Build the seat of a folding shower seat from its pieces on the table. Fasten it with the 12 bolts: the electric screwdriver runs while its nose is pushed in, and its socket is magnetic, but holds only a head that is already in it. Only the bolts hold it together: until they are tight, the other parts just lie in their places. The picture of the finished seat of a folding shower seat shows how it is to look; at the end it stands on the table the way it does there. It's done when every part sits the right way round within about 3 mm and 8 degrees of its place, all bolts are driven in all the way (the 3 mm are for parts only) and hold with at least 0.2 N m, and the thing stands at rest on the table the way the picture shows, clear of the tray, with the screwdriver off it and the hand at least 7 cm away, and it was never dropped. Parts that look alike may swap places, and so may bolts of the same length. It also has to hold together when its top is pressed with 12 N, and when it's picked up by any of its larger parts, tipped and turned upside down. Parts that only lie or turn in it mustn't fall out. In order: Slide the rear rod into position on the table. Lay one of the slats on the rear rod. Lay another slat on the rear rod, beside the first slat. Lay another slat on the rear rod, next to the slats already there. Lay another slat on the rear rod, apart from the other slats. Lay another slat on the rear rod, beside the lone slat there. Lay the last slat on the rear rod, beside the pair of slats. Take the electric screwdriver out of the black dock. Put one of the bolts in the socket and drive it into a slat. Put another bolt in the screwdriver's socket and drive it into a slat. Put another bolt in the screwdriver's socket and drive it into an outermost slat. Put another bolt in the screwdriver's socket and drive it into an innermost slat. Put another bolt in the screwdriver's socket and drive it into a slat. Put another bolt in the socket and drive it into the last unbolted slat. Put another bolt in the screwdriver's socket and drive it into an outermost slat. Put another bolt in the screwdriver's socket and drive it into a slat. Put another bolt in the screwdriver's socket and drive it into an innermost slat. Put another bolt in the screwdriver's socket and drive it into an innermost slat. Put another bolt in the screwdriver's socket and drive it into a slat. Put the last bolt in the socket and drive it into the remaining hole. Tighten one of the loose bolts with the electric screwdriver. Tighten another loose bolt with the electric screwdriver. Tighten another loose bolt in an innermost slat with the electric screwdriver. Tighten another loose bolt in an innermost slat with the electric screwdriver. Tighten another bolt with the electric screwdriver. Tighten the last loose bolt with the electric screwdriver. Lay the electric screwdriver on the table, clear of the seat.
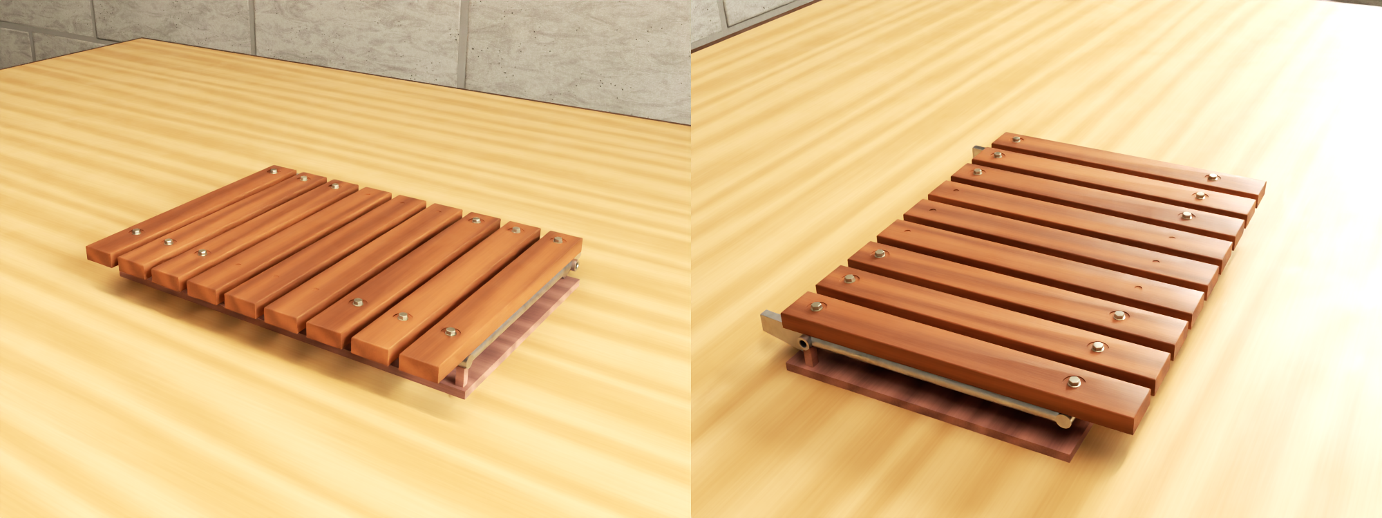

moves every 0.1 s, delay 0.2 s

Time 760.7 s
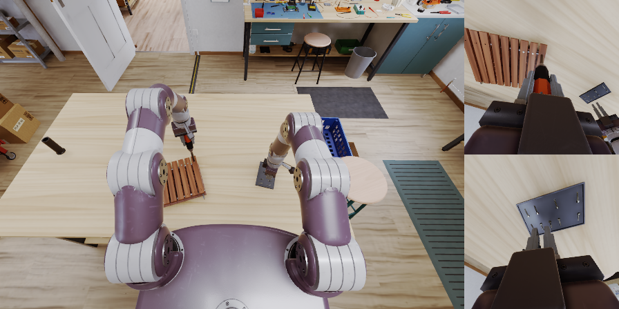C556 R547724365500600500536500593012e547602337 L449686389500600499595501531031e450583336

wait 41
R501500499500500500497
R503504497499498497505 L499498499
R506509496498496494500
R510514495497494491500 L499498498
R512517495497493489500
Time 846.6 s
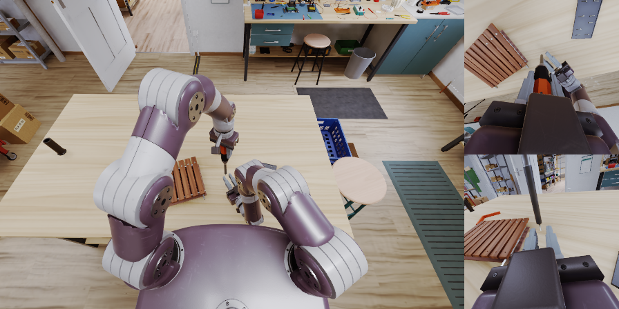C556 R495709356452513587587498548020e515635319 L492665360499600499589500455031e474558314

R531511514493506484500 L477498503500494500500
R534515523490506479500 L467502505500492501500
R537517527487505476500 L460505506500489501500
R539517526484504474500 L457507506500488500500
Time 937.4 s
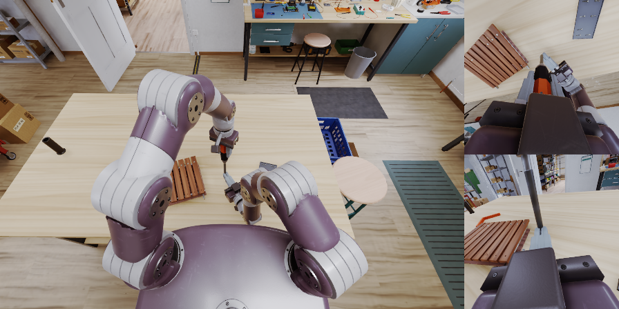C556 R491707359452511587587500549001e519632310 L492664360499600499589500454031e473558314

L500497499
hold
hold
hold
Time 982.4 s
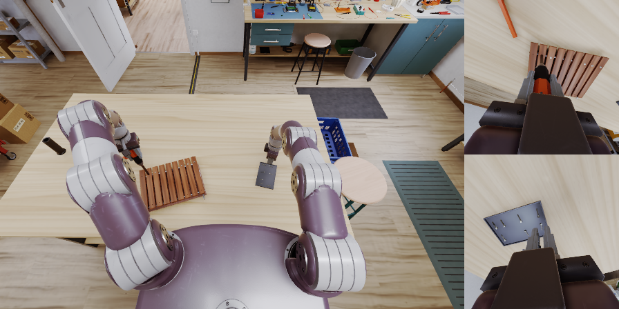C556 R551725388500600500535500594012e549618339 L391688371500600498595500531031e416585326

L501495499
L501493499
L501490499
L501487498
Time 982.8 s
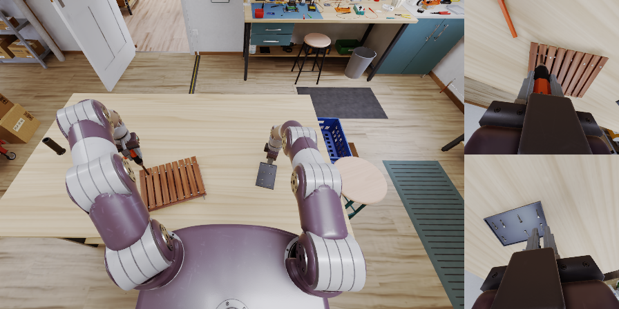C556 R551725387500600500535500594012e550618338 L391687370501600498595500531031e417584325

L501486498
L501487499
L501489499
hold
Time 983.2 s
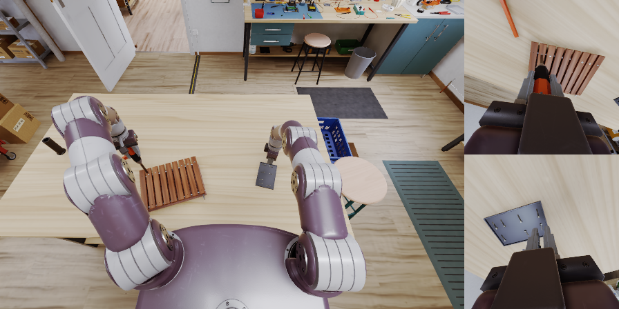C556 R551725388500600500535500594012e550618339 L391683371501600499595500531031e417581324

hold
hold
hold
hold
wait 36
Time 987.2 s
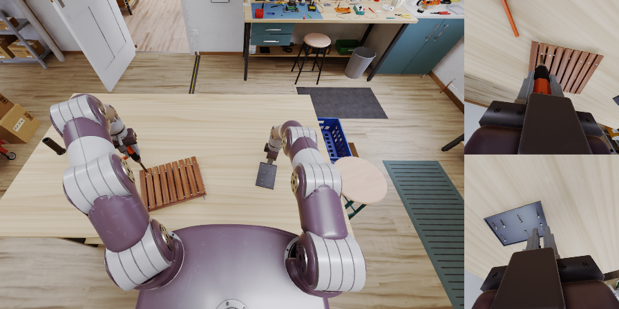C556 R551725388500600500535500594012e550618338 L391681371501600499595500531031e417580324

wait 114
R501499499500500500496
R503503498
R506508497
R510514495
R512518495
R510517495
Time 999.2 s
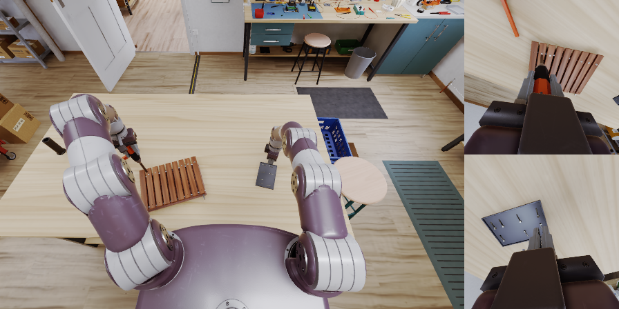C556 R552728387500600499535501594007e551621338 L391681371501600499595500531031e418580324

R506512496
R502509497
R500506498
R500505498
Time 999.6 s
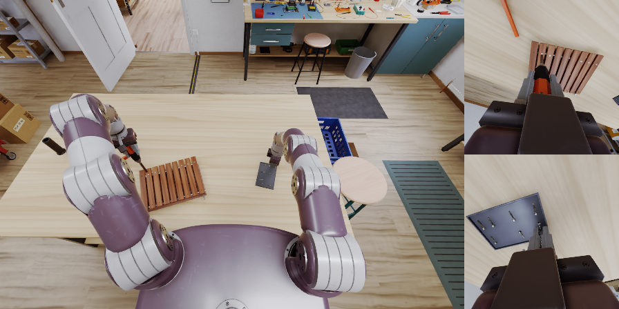C556 R556735386500600499535501594007e552628337 L391681371501600499595500531031e417580324

R501503499
hold
hold
hold
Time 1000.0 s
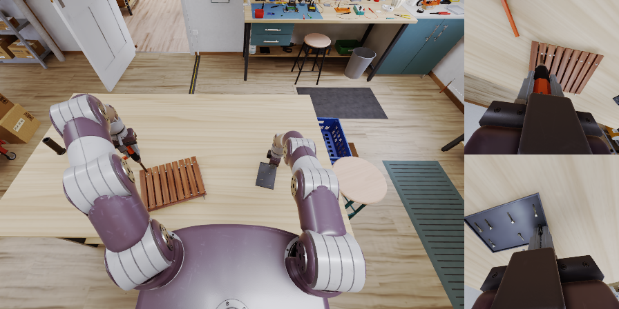C556 R556736386500600500535500594006e553629337 L391681371501600499595500531031e418580324

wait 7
R500500499
R500497499
R499491500
R497485500500500500506
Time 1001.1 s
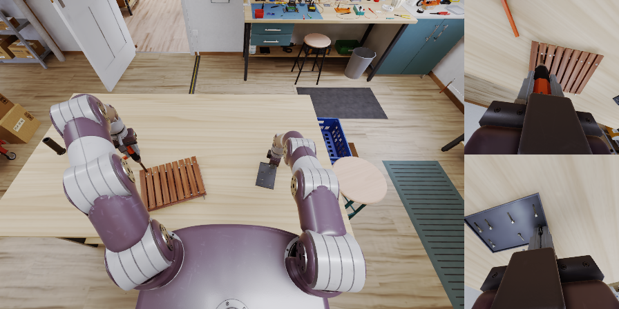C556 R556736386500600500535500594006e552629337 L391681371501600499595500531031e417580324

R494480500
R492478502
R492481502
R494486501
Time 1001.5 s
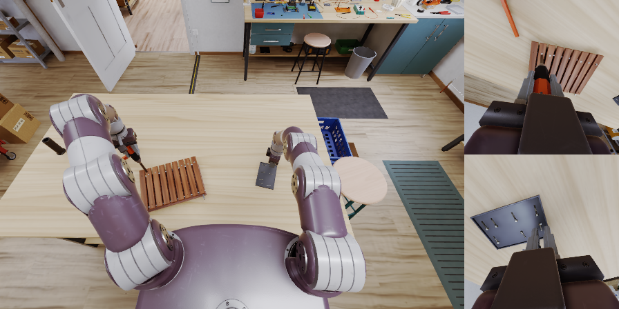C556 R553729386500600500535500594013e551620338 L391681371501600499595500531031e417580324

R496492500
R498497500
hold
hold
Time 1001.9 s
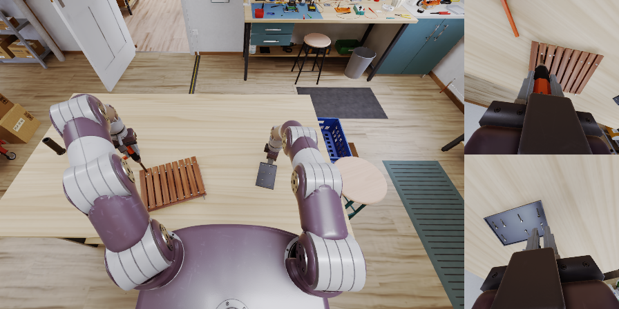C556 R551725387500600500535500594013e549617338 L391681371501600499595500531031e417580324

hold
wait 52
R503502498500500501496
R505507496
R508512495
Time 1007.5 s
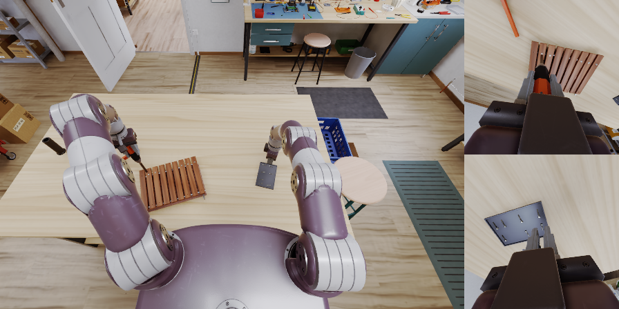C556 R551725387500600499535500594013e550618338 L391681371501600499595500531031e417580324

R512517494
R512518495501500500500
R507515495
R503510497
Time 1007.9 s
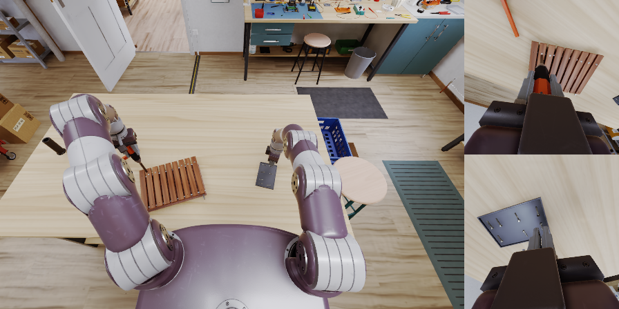C556 R554730386499600499535501594007e552622338 L391681371501600499595500531031e417580324

R501507499
R500505500
R500504499
R500503499
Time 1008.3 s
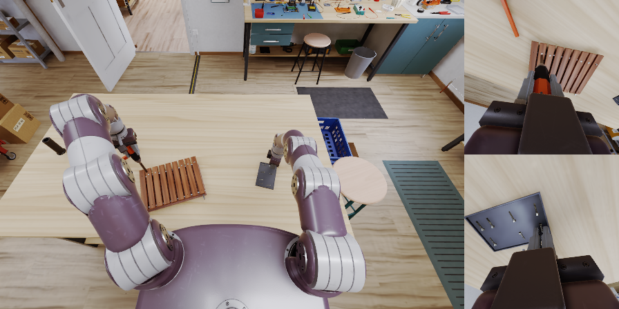C556 R555736385499600500535500594007e553629337 L391681371501600499595500531031e417580324

L501498500
hold
hold
hold
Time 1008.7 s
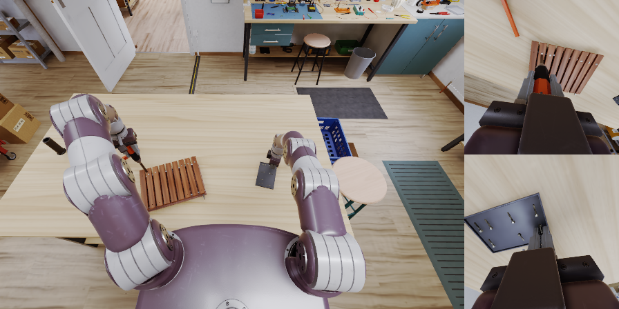C556 R555736386500600500535500594006e553629337 L391681371501600499595500531031e417580325

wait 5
R500501499
R500499499
R499494499
R498487500500500500505
R496481501
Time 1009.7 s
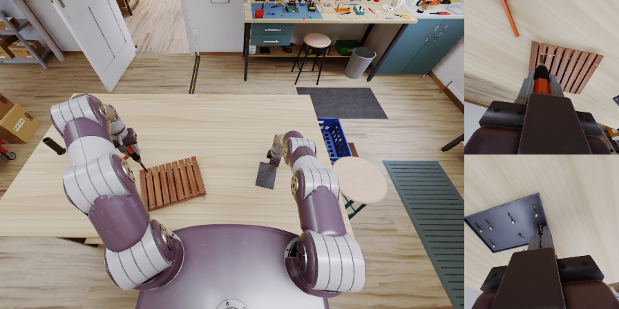C556 R555736386500600500535500594007e552628337 L391681371501600499595500531031e417580324

R494478502
R493480501
R494483501
R496490502
